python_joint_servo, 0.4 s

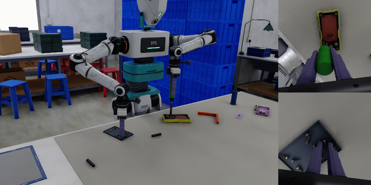R joints 53 70 -80 103 -108 69 -23, 390 -381 775, 0 0 -100, 85 -52 0, 13. L joints 102 15 -105 111 -83 75 -24, 348 8 942, 0 -1 -100, 88 -47 0, 32. Torso joints 392. Base. Camera 1413 -984 1401, -78 54 -31, 56 83 3
right.servo_j([0.931, 1.221, -1.390, 1.799, -1.888, 1.211, -0.409])
right.gripper.move(0.013)
left.servo_j([1.784, 0.257, -1.829, 1.944, -1.451, 1.303, -0.415])
left.gripper.move(0.032)
torso.move(0.392)
base.move(0.000, 0.000, 0.000)

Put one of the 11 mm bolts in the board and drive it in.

right.servo_j([0.929, 1.219, -1.391, 1.797, -1.889, 1.209, -0.409])
right.gripper.move(0.008)
left.servo_j([1.785, 0.257, -1.827, 1.944, -1.449, 1.304, -0.416])
left.gripper.move(0.000)
